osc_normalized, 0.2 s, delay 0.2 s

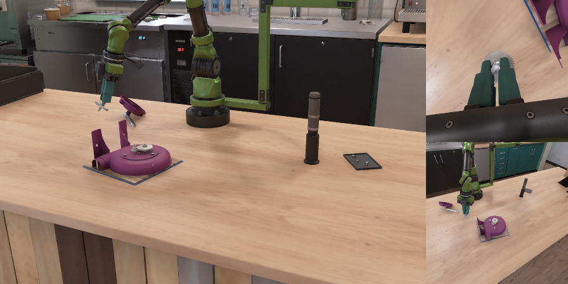R 367 -190 173, 16 -22 -96, 62 78 -8, 11. Camera 1647 825 614, -84 -41 -36, -43 90 -2

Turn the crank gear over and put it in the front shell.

[0.056, 0.072, 0.071, -0.049, 0.071, 0.209, 0.82]
